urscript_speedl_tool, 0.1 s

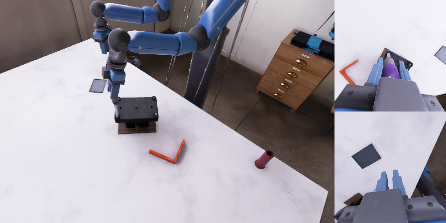R -291 652 1001, 0 100 0, 34 0 94, 15. L -171 576 593, -20 98 -9, -41 0 91, 35. Base. Camera 835, 7 75 66, 100 -9 0

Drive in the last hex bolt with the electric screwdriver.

speedl(in_tool([0.000, 0.000, 0.000, 0.00, 0.00, 0.00]), a=5) # right
rq_move(213) # right
speedl(in_tool([-0.074, -0.043, -0.111, 0.08, 0.04, -0.06]), a=5) # left
rq_move(186) # left
set_base([0.000, 0.000, 0.00])
